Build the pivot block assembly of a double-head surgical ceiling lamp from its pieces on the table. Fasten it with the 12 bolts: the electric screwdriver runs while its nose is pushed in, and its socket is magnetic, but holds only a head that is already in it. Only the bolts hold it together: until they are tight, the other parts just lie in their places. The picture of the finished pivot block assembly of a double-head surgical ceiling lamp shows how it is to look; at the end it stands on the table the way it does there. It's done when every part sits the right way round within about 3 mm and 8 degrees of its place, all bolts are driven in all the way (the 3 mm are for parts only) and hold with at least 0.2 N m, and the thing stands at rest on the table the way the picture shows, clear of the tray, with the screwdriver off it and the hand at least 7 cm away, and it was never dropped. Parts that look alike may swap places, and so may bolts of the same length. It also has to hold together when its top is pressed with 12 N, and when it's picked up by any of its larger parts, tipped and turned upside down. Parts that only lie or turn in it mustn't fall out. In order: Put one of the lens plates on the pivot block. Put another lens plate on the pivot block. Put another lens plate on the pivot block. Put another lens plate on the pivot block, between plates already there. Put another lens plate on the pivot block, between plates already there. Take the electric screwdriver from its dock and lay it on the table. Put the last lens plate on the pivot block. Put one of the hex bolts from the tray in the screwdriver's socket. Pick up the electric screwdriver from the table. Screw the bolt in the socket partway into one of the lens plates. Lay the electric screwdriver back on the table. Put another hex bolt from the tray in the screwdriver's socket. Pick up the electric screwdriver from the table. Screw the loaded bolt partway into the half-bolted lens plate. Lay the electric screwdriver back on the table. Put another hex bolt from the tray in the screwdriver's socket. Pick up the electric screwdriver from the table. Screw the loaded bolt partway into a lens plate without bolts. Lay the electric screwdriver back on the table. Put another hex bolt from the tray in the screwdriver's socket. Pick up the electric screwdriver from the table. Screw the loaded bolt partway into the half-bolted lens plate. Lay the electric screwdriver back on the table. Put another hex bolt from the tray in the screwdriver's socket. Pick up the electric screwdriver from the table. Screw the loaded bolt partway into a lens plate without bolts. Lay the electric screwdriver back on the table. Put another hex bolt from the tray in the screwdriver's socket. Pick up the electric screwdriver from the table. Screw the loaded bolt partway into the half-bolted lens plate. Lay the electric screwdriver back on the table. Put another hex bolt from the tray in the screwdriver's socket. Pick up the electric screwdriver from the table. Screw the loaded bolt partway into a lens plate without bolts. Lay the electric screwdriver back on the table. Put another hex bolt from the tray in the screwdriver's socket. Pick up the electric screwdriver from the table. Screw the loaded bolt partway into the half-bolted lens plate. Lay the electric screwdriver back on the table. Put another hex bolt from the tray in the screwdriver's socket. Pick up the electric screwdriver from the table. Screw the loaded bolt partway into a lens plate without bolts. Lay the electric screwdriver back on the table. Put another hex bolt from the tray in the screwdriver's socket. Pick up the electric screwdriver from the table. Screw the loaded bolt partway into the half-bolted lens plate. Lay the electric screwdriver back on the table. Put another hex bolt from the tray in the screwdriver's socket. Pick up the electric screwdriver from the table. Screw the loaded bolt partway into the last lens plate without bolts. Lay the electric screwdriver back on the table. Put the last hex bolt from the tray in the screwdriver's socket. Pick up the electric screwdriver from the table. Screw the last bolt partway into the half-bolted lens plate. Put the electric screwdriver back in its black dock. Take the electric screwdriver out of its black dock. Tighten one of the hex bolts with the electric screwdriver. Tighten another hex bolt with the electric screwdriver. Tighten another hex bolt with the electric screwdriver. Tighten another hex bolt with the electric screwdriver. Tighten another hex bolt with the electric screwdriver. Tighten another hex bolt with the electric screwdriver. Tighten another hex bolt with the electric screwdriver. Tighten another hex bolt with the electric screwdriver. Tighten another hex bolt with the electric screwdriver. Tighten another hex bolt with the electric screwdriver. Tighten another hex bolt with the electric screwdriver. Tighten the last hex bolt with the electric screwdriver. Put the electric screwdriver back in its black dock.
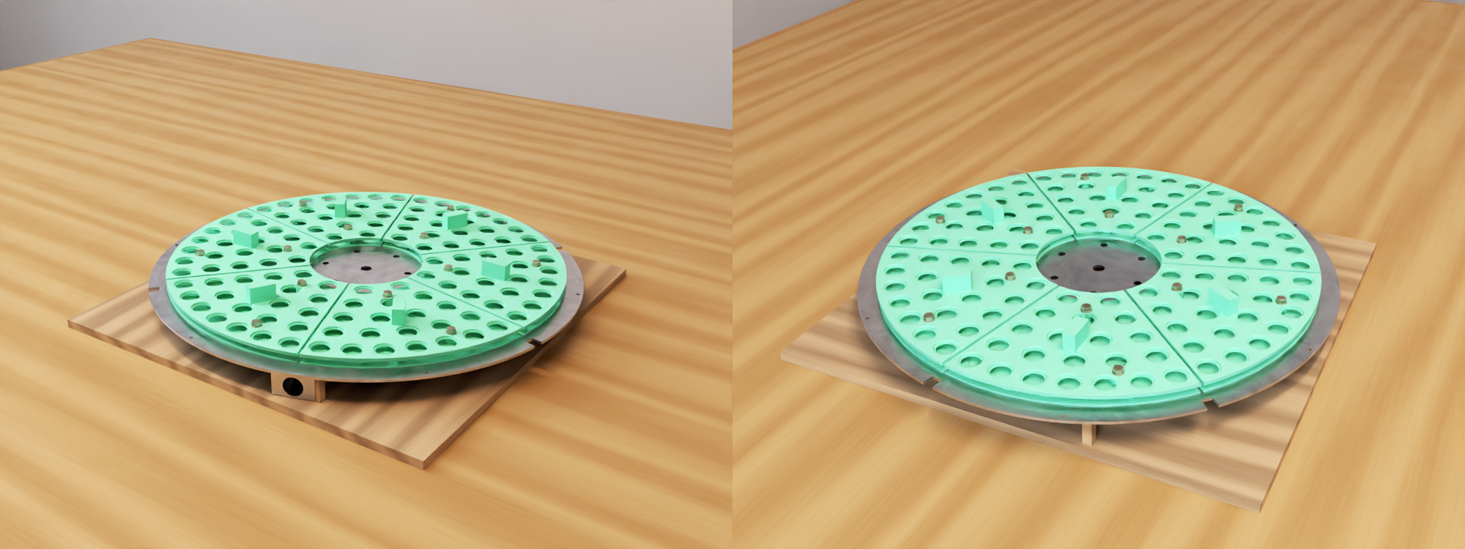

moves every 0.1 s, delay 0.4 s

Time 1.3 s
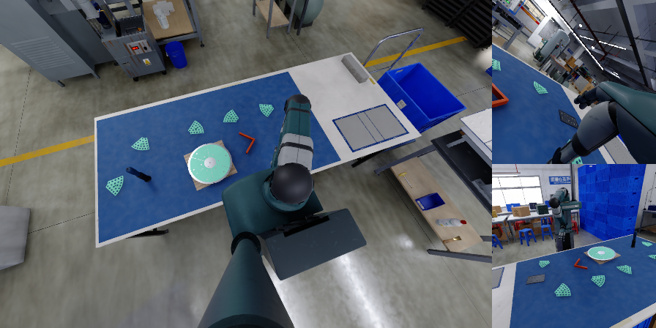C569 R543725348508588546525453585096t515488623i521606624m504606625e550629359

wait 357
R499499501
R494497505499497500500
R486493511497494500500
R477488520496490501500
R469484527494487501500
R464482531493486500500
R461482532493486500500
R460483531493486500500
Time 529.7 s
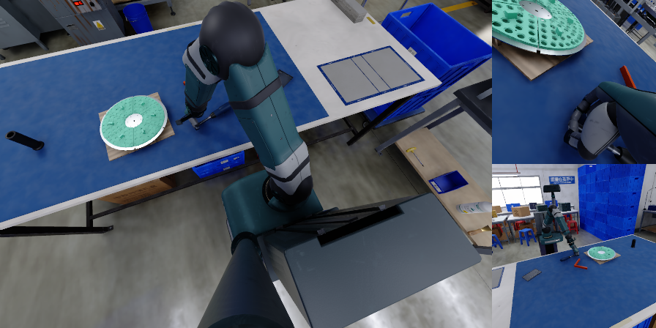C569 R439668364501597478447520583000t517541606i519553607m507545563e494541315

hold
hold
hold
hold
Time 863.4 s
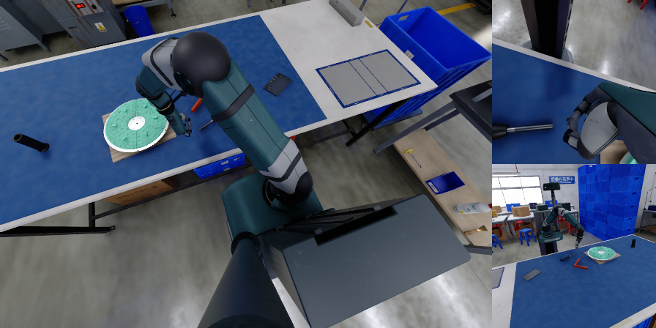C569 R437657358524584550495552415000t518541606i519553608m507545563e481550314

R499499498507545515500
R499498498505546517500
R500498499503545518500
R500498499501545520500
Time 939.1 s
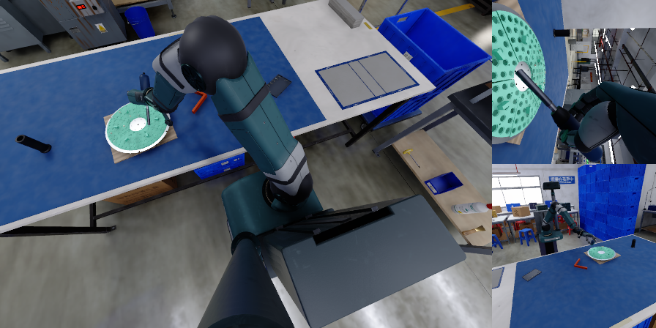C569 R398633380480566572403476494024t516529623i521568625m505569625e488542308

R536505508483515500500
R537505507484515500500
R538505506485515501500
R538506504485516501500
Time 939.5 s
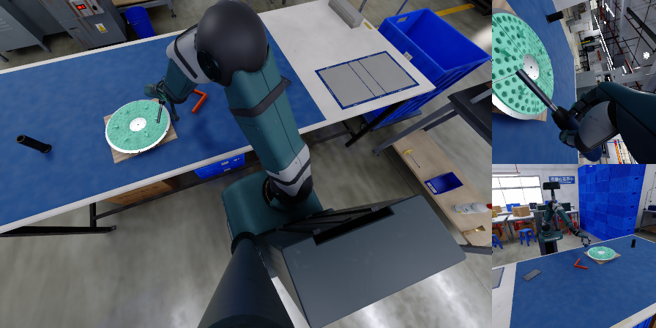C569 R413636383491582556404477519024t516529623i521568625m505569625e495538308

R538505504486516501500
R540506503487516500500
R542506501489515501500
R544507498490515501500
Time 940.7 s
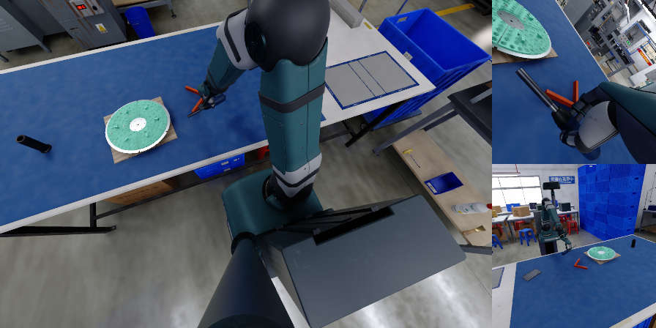C569 R461648381505600506437499578024t515529623i521568625m505569625e512531306

R501507500500500500500t503524491
R501501500i499482494
hold
hold
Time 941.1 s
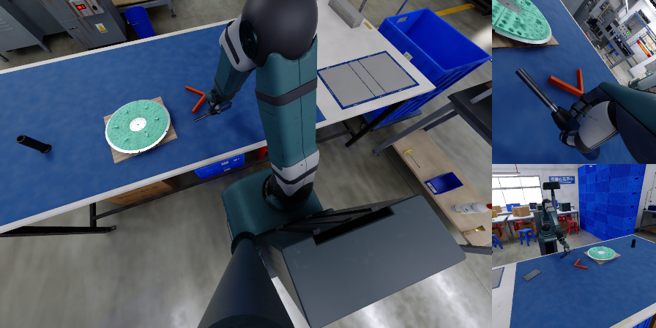C569 R465657381506600504441500581024t515529624i521567625m505569625e510534311

R500499500
hold
Rt504524491
hold
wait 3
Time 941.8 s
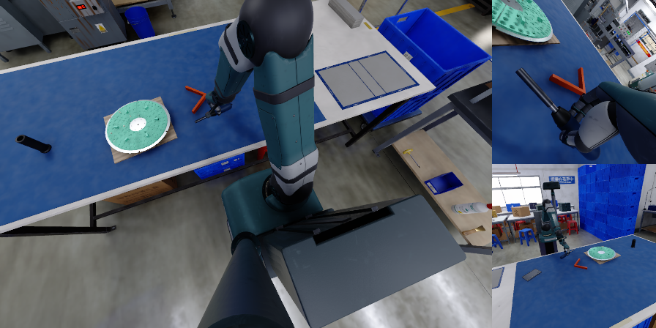C569 R465659381505600504441500581024t515529624i521567625m505569625e509535313

R501503500
R503508500
R503510500500499499500
R502508500
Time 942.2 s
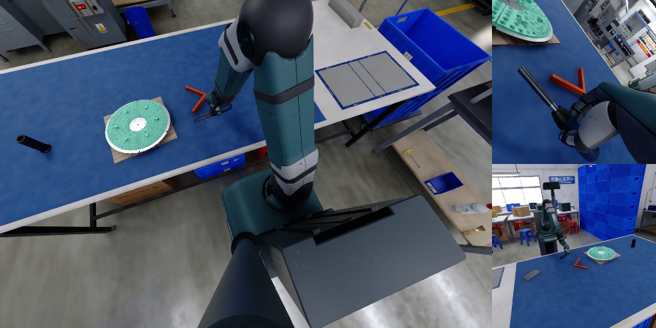C569 R465659381505600504441500581024t516529624i521568625m505568625e509535313

R501506501t502524491
R501506501
R501505501
R500505500
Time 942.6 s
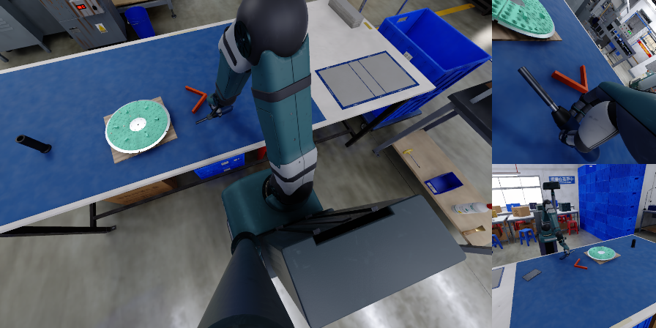C569 R466662381506600504440501580024t516529624i521568625m505568625e508536315

R500505500
R500505500
R500505500
R500505500
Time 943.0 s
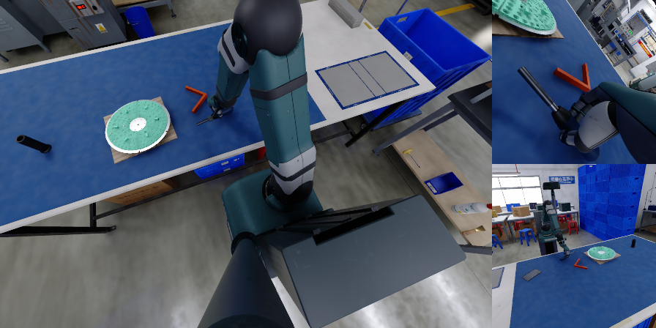C569 R466665381507600504440501580024t516529624i521567625m505568625e507537317

R500505500
R501506500
R501505500
hold
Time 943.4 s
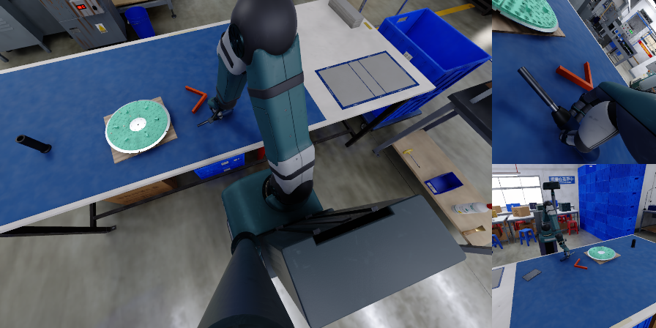C569 R466667381506600504440501580024t516529624i521567625m505568625e506539319

Rt502525491m500493498
hold
hold
hold
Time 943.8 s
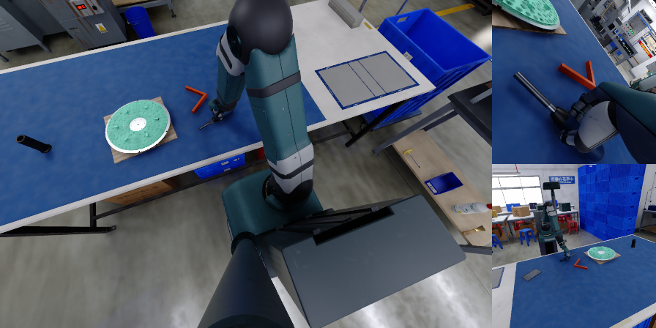C569 R466670381507600504440501580024t516529624i521567625m505568624e505540320

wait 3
Rt501518494i499487496m500495498
R500501500t500505499i500496499m500499500
Rt500499500i500501500m500501500
Rt500497500i500503500m500503500
Rt500494500i500505500m500505500
Rt499483500i500515500m500514501
Ri500512500m500512501
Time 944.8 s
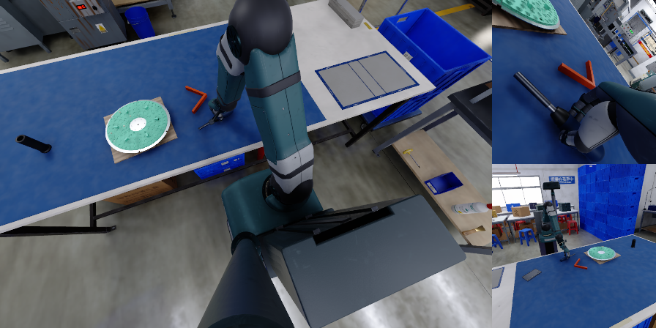C569 R466670381507600504440500580026t516527624i521569625m505569624e505540321

Rt499490500i500508500m500508500
Rm500502500
hold
R500499500t500498500i500502500m500502500
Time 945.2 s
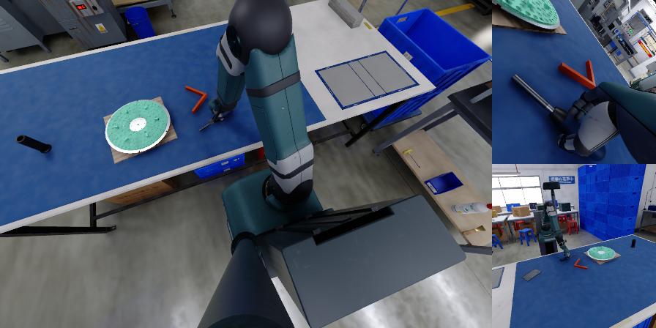C569 R466670381507600504440501580045t516518624i521578626m505578625e505540321

R500496500
R501493499
R501487499
R500481500
R500477501
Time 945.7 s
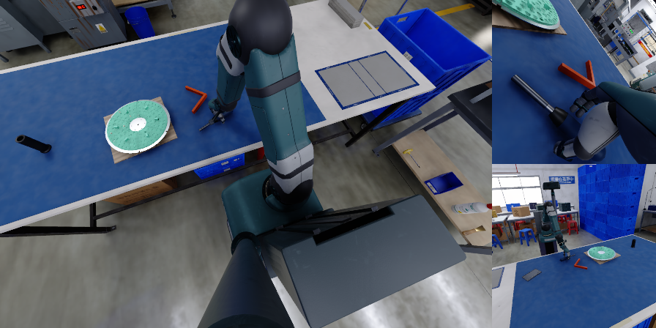C569 R466670381507600504440501580058t515511624i521583625m504583625e505540321

R500478500
R500486500
R500495500
hold
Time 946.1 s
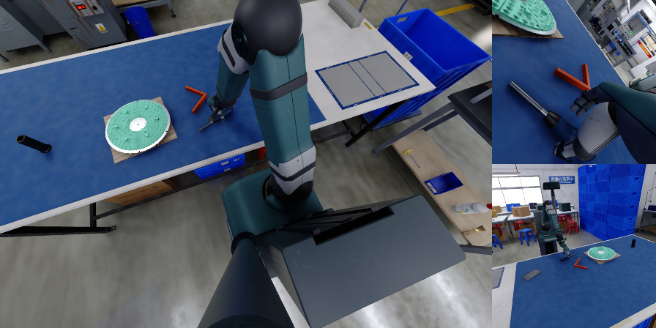C569 R466663381506600504440500580060t515509624i521584625m504584625e507537317

hold
hold
hold
hold
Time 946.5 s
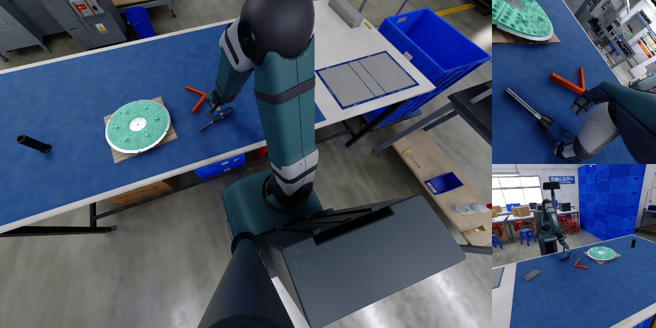C569 R466659381506600504440500580060t515509624i521584625m504584625e510534313

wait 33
Rt500499500i500501500m500499500
Rt500495501i499507501m500489497
Rt500487501i497514501m500468479
Rt500483500i495515500m501462461
Rt500484498i495514497m502473456
Rt500490498m502489470
hold
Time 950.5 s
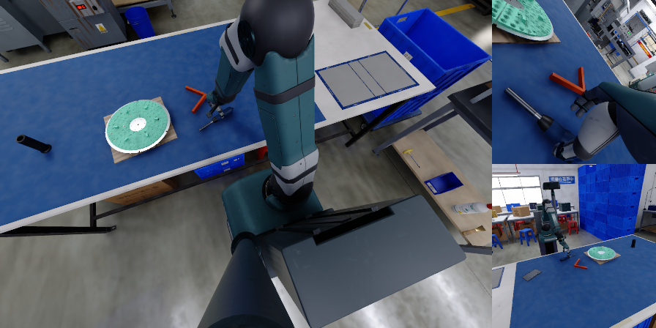C569 R466659381507600504440501580062t515507625i521588626m504578623e509534313

Rm500499495
hold
hold
hold
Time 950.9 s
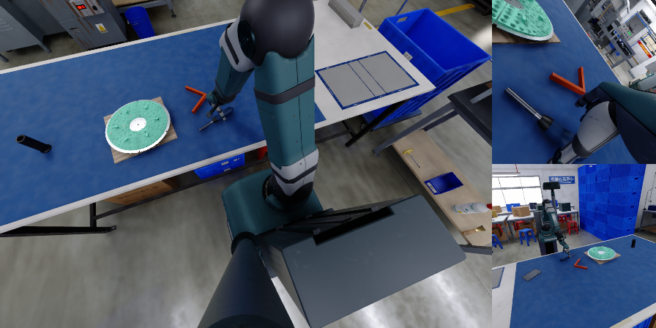C569 R466659381507600504440501580069t515489623i516602625m506544578e509534313

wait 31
R502499502500501500500t500508501i500495500
R507497507499503500500t500511501
R515496514498506500500t500508501i500496500
R525498525497510500500t500505500i500501499
R534499534496512499500i500503498
R541499538495514499500i500504498
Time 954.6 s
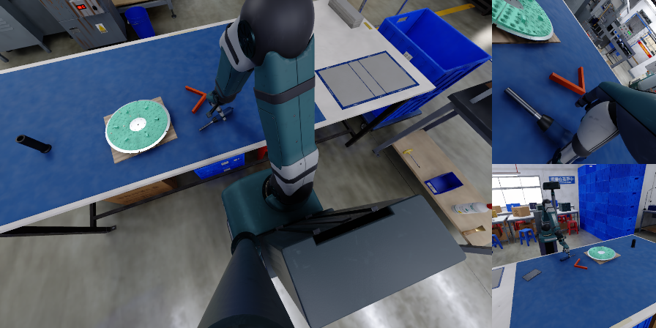C569 R466658381506600504441501580068t515489623i515601625m506543574e510534313

R545499538495514499500t500506501i500503500m500500499
R547500537495514499500t500516501i500492501m500500497
R548501535495514500500t501527499i501479501
R550502533495514500500t501528498i501474500m500500497
